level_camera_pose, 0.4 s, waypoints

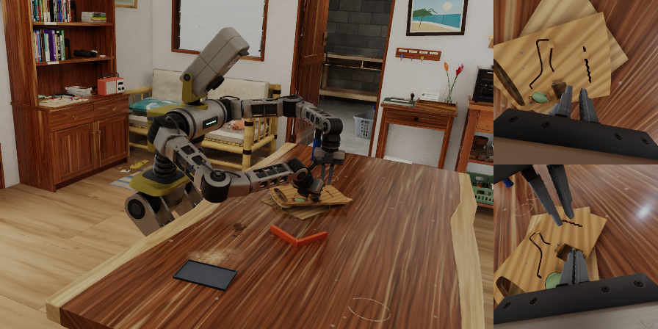R 295 610 1539, 48 64 60, 78 0 -63, 2. L 338 576 1603, -1 100 -7, 97 0 -24, 14. Base. Camera 669, 2 31 95, 100 -6 0
R574652635548564560578500437002 L584644651499600493597500476014 B500500500

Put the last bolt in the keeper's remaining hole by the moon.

R582653645528546584595500468000
